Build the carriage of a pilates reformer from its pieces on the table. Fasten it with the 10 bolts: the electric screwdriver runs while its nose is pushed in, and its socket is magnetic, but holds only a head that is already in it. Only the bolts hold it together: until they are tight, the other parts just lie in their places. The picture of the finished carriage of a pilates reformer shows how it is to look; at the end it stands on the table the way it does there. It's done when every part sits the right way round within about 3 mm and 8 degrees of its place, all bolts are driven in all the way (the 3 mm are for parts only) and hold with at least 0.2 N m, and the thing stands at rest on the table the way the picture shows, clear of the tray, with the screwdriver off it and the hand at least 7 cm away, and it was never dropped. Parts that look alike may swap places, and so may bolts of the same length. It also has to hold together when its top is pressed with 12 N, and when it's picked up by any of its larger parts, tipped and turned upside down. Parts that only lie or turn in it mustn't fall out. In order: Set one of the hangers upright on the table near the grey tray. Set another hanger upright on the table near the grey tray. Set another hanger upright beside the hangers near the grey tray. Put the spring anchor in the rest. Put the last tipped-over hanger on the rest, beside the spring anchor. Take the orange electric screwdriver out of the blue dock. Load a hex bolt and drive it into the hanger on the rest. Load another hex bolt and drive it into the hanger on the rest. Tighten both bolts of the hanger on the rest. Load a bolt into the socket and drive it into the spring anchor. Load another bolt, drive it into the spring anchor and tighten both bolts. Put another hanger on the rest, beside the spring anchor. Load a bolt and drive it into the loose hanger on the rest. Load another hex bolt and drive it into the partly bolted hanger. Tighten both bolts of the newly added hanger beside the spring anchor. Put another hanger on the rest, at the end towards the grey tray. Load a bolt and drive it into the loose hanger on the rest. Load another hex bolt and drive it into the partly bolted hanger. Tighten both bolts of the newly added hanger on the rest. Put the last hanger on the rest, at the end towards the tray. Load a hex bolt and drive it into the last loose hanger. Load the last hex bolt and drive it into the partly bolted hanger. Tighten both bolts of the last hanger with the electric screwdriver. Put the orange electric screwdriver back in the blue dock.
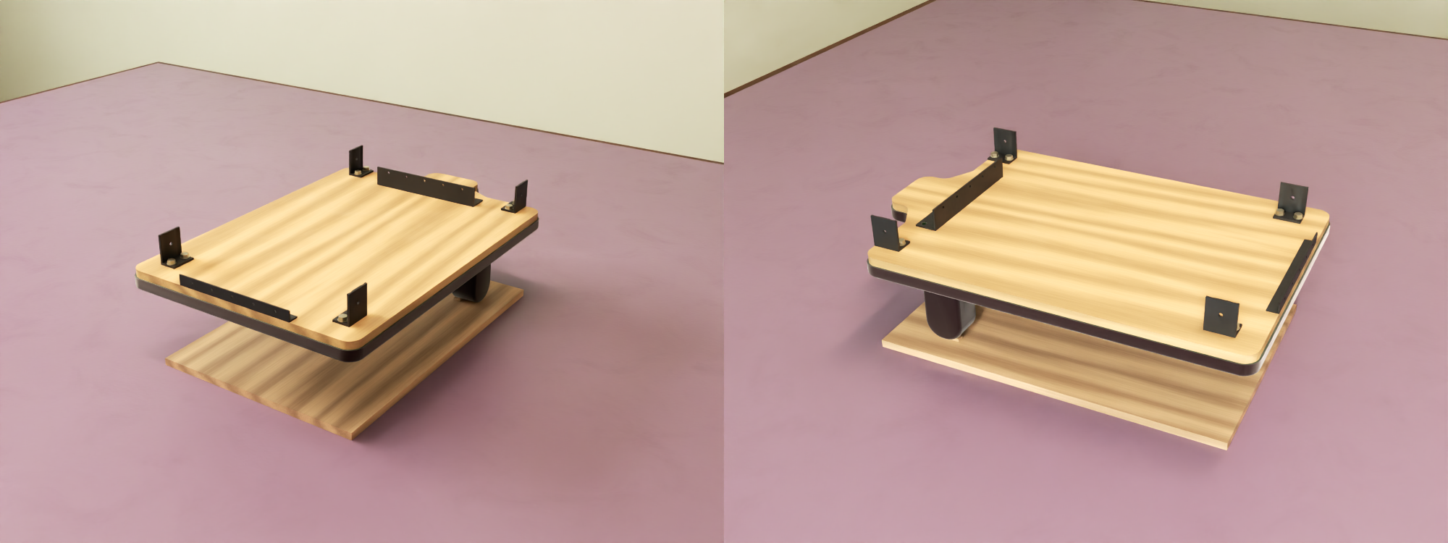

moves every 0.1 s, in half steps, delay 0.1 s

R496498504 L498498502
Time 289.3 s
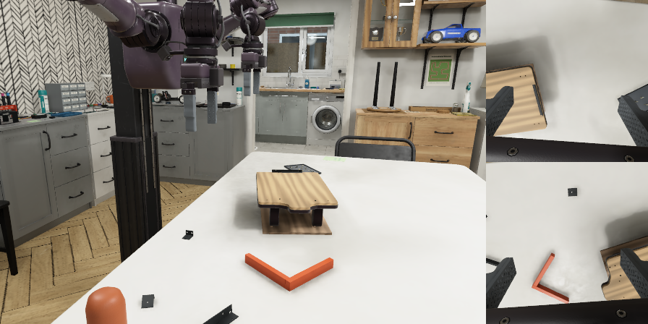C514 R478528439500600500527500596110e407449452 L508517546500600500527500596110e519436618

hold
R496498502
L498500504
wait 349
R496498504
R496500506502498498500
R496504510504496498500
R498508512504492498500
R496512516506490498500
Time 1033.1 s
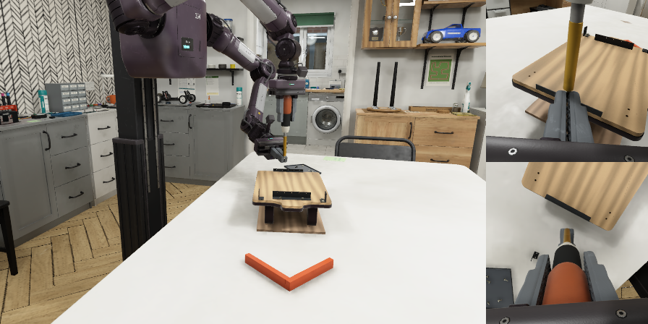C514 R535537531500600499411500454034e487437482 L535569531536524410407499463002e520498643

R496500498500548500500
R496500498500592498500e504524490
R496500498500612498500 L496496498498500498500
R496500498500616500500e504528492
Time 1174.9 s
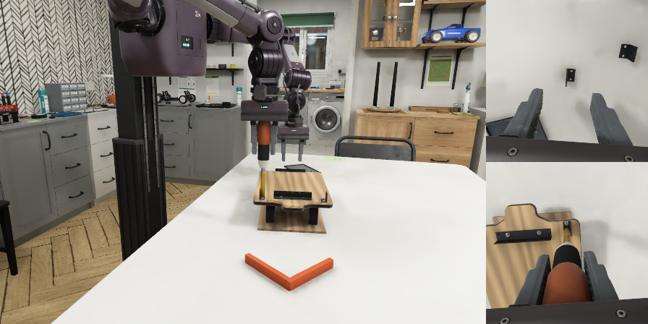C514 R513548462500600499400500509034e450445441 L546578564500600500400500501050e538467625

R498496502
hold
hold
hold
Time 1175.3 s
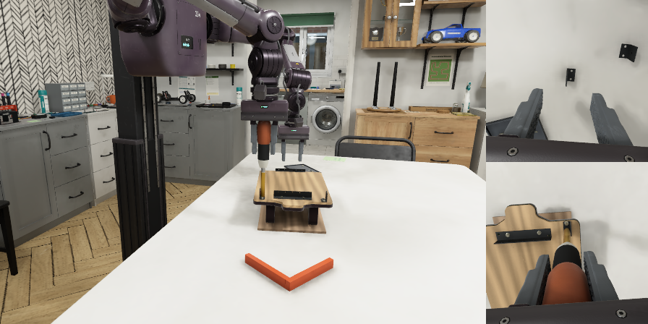C514 R513548462500600499400500509034e450445441 L546578564500600500400500501050e538467625

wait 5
R498504502
R498516502
R500518502
R500508502
R498500502
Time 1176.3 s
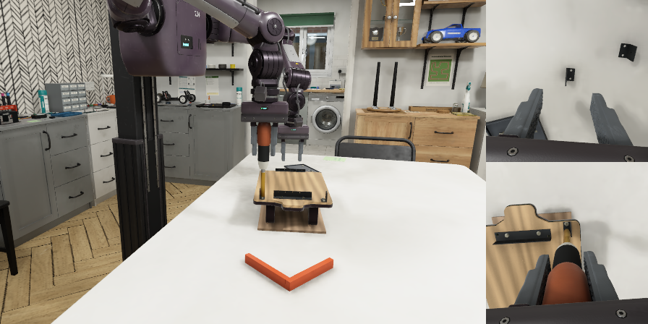C514 R513549463499600499400499508034e452446441 L545578564500600500400500501050e538467625

R498494500
R496494500
R496492502
R496492502
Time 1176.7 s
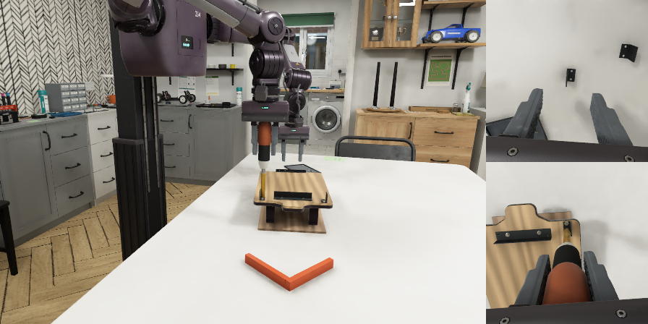C514 R514549462499600500400499509034e451446441 L546578564500600500400500502050e538467625

hold
R498494502
hold
hold
hold
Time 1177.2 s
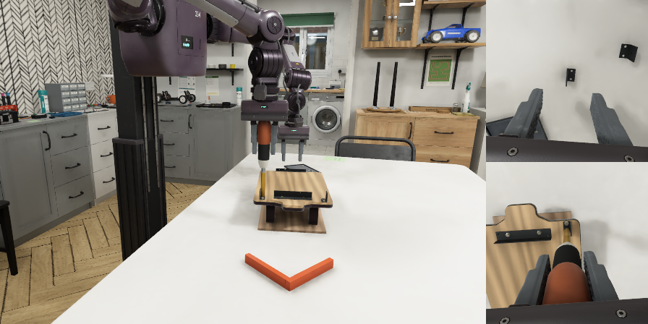C514 R513548462500600500400500509034e450445441 L546578564500600500400500501050e538467625

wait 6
R498494502
R498492502500494500500
R498490502500480500500
R498490504
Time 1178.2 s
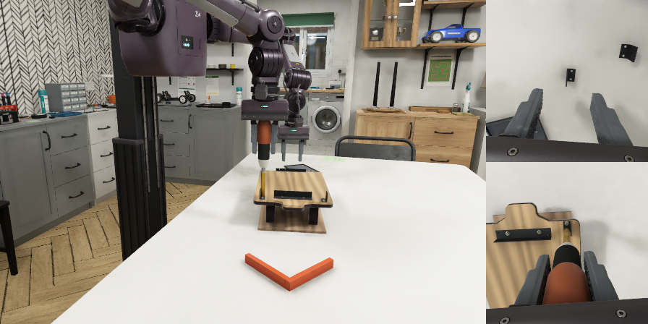C514 R513547462500600500400500502034e450445441 L546578564500600500400500501050e538467625

R496490504500506500500
R496492502500518500500
R496492500500514500500
hold
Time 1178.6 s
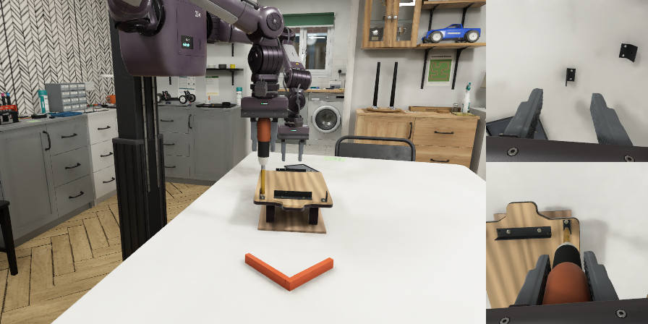C514 R513546463500600500400500508034e450445440 L546578564500600500400500501050e538467625

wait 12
R498494502
R498488500e508490506
R498484500
R498482502
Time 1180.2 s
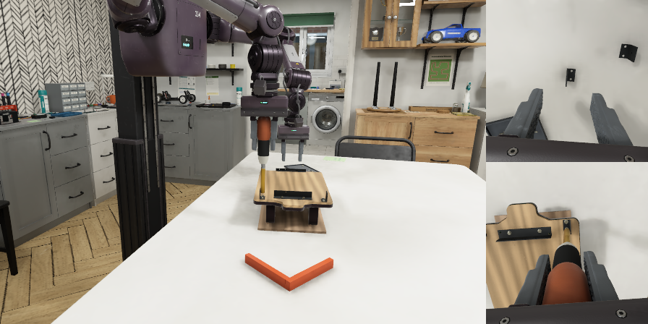C514 R513545462500600500400500509034e450444440 L546578564500600500400500502050e538467625

R500480502
R502478502
R508478504
R514480506
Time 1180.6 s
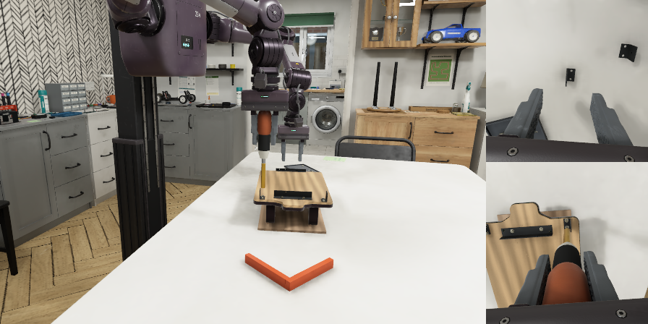C514 R514542462500600500400500509034e449442441 L546578564500600500400500501050e538467625

R516484504
R512488504
R506492504
hold
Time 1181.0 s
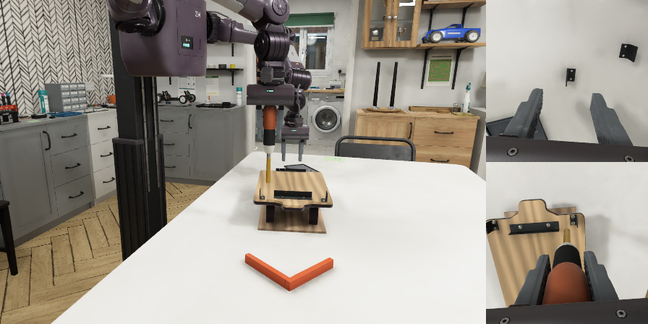C514 R517539463500600500400500509034e451441442 L546578564500600500400500501050e538467625

hold
hold
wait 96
L498502502500500500464
L498512500
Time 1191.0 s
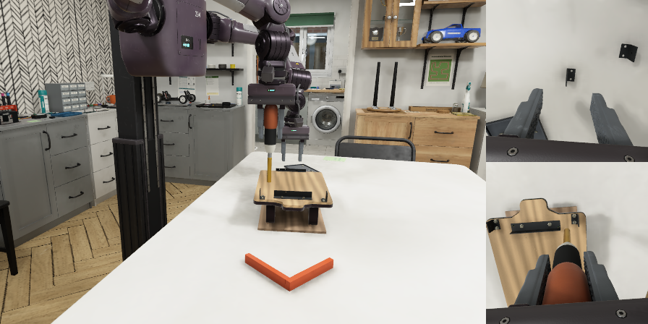C514 R517539463500600500400500509034e452441442 L546579564500600500400500501050e538467625

L498526500
L498538502498500498500
L498542502
L498540504
